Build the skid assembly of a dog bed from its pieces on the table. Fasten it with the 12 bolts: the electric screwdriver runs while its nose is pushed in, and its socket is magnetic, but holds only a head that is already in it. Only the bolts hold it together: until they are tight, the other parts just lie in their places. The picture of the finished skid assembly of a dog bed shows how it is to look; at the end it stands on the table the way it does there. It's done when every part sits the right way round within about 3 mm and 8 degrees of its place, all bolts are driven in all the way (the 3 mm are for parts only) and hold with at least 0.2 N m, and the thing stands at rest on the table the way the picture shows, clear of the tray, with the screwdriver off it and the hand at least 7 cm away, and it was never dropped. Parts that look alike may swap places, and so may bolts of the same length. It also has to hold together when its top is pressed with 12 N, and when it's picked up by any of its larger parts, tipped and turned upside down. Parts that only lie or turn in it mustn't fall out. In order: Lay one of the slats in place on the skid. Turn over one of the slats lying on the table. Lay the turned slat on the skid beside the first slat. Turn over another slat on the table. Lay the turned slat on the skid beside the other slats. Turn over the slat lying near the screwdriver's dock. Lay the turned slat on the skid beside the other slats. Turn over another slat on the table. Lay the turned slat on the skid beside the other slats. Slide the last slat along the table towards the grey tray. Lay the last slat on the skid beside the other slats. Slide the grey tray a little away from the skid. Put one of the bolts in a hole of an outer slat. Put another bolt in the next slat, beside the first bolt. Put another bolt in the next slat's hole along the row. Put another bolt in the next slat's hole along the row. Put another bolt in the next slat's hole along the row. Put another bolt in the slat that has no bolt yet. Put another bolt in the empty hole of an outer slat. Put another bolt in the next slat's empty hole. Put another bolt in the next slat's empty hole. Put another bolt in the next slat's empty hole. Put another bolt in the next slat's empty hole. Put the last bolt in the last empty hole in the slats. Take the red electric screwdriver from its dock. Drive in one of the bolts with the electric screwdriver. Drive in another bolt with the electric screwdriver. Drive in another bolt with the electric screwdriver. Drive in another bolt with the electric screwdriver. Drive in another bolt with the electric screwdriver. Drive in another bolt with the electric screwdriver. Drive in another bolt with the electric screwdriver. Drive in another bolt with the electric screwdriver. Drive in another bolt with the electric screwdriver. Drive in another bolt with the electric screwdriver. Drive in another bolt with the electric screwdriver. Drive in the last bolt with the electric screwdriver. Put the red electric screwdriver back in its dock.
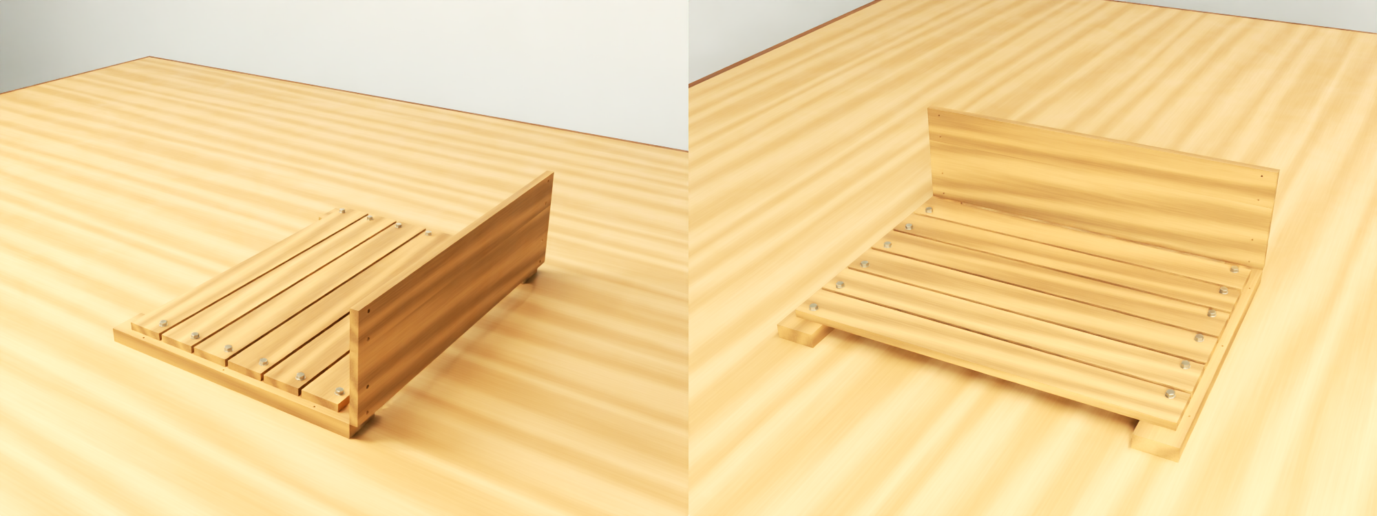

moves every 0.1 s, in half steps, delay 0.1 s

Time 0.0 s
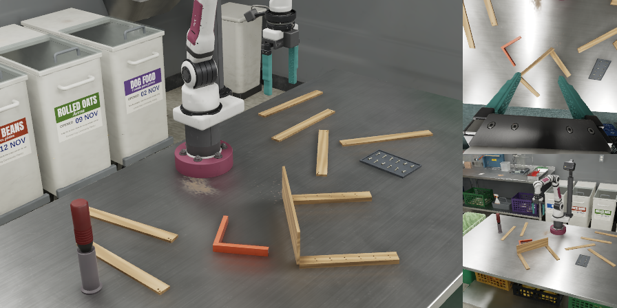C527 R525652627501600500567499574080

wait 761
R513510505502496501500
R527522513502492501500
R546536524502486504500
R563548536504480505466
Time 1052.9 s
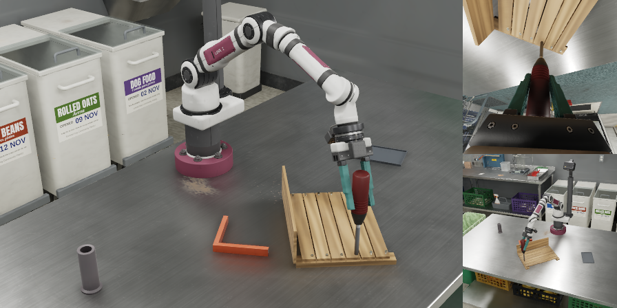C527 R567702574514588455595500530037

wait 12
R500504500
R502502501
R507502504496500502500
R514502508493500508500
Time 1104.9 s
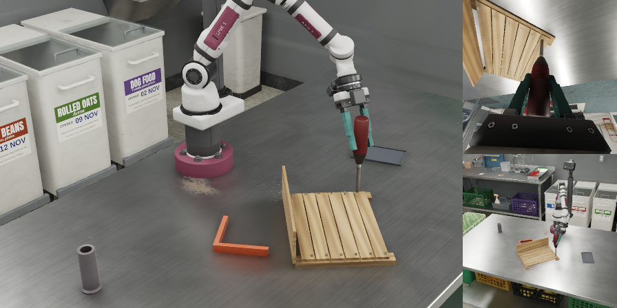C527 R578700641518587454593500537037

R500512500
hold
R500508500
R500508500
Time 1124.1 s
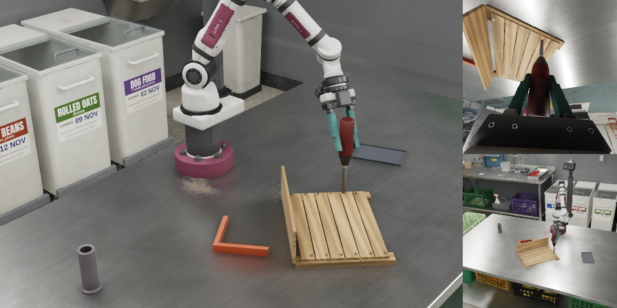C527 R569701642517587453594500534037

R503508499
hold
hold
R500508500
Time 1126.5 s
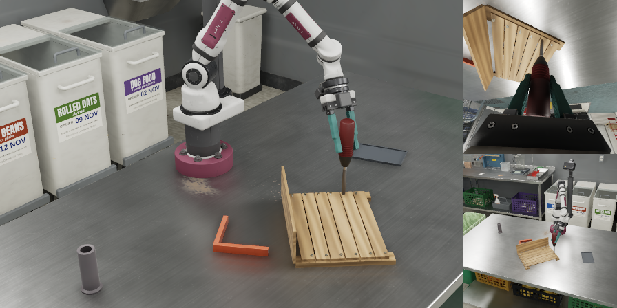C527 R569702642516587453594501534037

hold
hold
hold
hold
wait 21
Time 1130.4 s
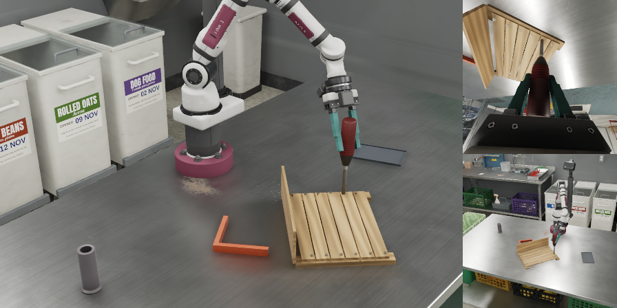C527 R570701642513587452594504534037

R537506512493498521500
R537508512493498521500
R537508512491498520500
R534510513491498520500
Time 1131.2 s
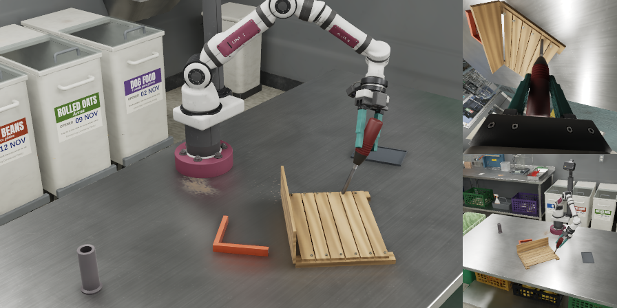C527 R582703647483580442586541531037

R498480499502500492500
R483476497505502487500
R465476492506502481500
R447474488509502475500
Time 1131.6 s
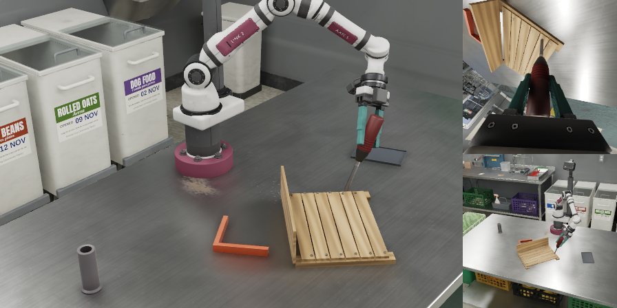C527 R582700646487581443588536532037

R434478486511504472500
R430484486511506472500
R436490487510506474500
R449496489508506477500
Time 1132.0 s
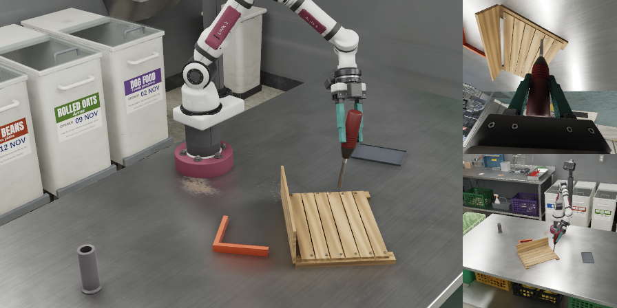C527 R569696643504586449594514532037

R463498493506504485500
R475500495503502490500
hold
R497498498
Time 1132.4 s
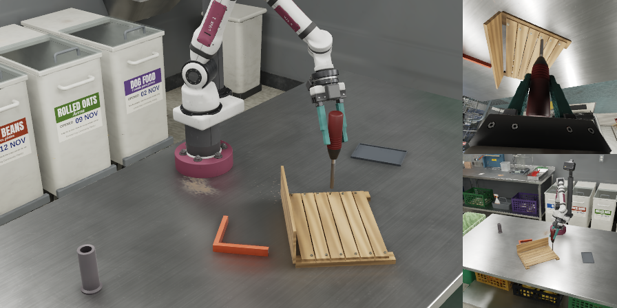C527 R561696642514587453596500530037

hold
hold
hold
hold
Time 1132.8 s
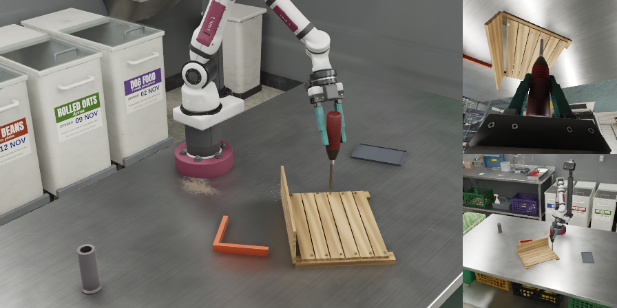C527 R560696641514587453596500529037

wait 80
R499500502
R499502502
R499504502
R499504502
R499504502
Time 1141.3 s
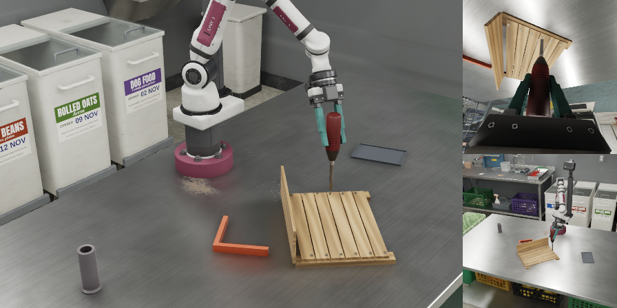C527 R560697641514587453596500529037

R499506502
R500506500
R500506500
R500506500
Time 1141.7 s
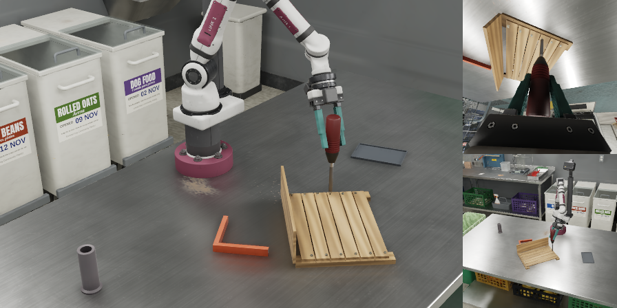C527 R560699642514587453596500529037

R500506500
R500510500
R500512500
R500512500
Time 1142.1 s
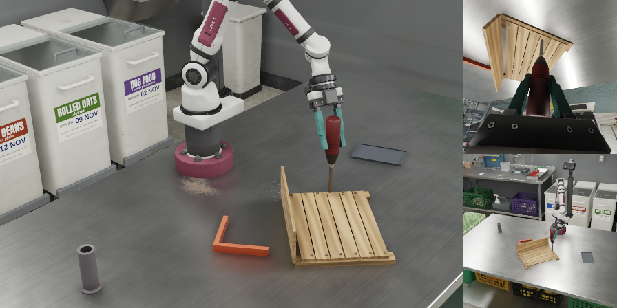C527 R560700642514587453596500529037

hold
R502512501
hold
hold
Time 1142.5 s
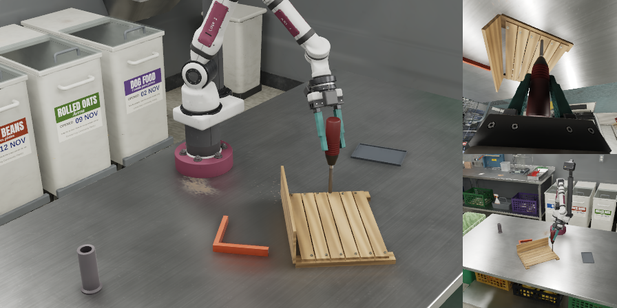C527 R560700642514587453596501529037

hold
hold
hold
R500508500
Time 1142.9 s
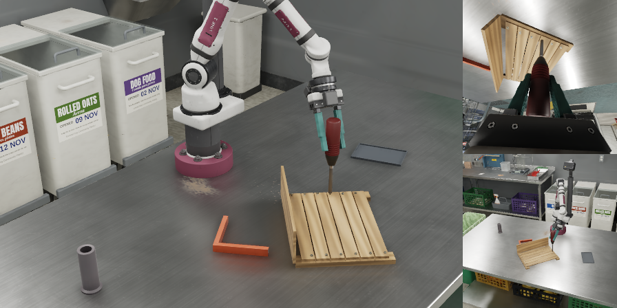C527 R560700642514587453596501530037

hold
hold
hold
hold
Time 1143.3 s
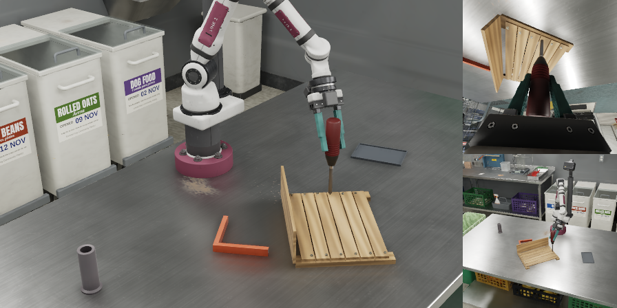C527 R560701642514587452596501530037

hold
hold
R501508498
hold
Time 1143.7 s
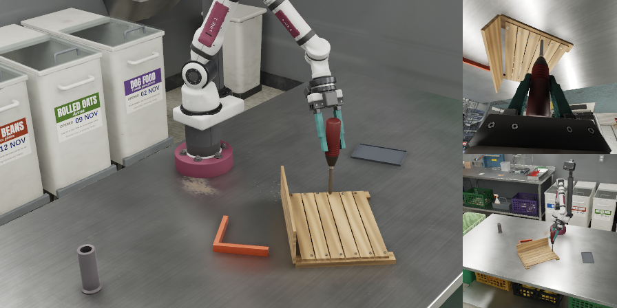C527 R560701642514587453596501530037

hold
hold
hold
hold
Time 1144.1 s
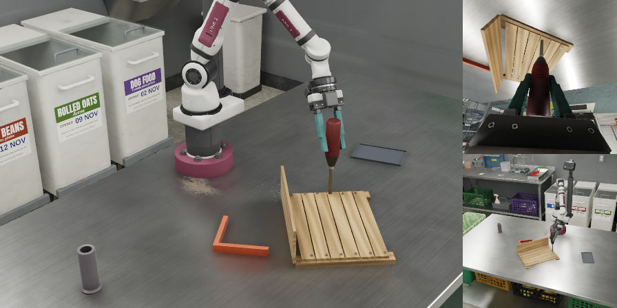C527 R560701642514587453596501530037

hold
R500508500
hold
hold
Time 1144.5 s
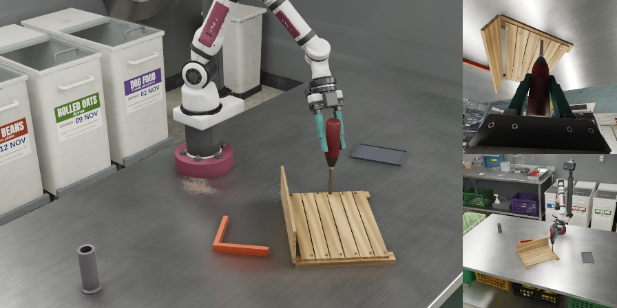C527 R560701642514587453596501529037

hold
hold
hold
hold
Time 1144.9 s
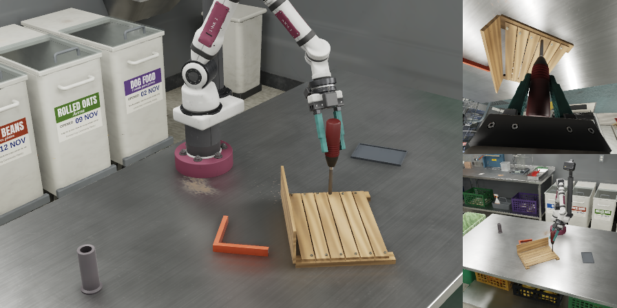C527 R560701642514587453596501529037

hold
hold
R500506500
hold
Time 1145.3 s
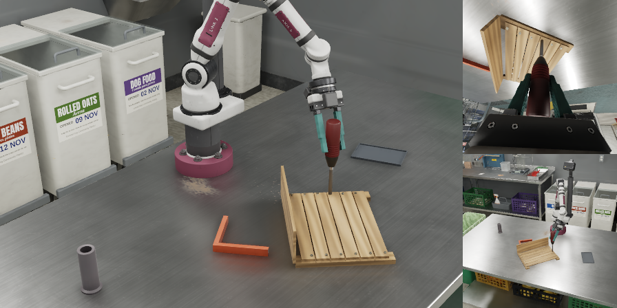C527 R560701642514587453596501529037

hold
hold
hold
hold
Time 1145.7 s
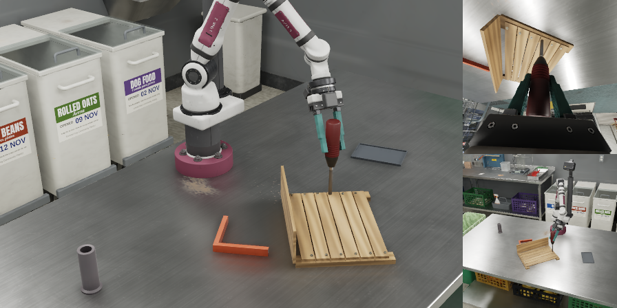C527 R560702642514587453595501530037

hold
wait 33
R503502499
R506500501499500502500
R514500503499500506500
